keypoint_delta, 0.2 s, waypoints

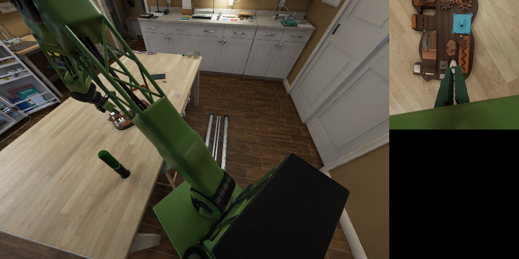R -501 605 624, 17 94 31, 86 1 -51, 6. Base. Camera 710, 0 78 63, 100 0 0

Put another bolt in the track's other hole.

R500500500506500498495500504 B478527488
